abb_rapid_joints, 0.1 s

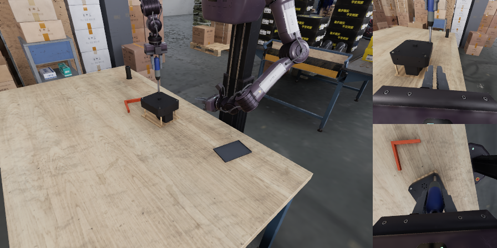R joints 97 43 -123 116 -63 -7 -95, 381 -178 1022, -1 -1 -100, -97 26 1, 30. L joints -11 30 -19 76 -64 26 162, 306 79 902, 17 -96 -21, -99 -17 0, 7. Torso joints 922. Base. Camera 962 785 1394, -53 -64 -55, -78 63 1
T_ROB_R: MoveAbsJ [96.9,42.9,-122.8,116.4,-62.7,-7.3,-94.9], vmax, fine, tool0;
T_ROB_R: g_MoveTo 30.0;
T_ROB_L: MoveAbsJ [-10.7,30.1,-19.0,75.6,-63.6,26.1,161.6], vmax, fine, tool0;
T_ROB_L: g_MoveTo 7.3;
Set_torso [921.6];
Set_base [0.0,0.0,0.0];

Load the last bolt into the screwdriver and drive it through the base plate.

T_ROB_R: MoveAbsJ [96.6,42.9,-123.0,116.2,-62.2,-7.8,-95.1], vmax, fine, tool0;
T_ROB_R: g_MoveTo 0.0;
T_ROB_L: MoveAbsJ [-10.6,30.1,-19.0,75.6,-63.7,26.1,161.7], vmax, fine, tool0;
T_ROB_L: g_MoveTo 8.6;
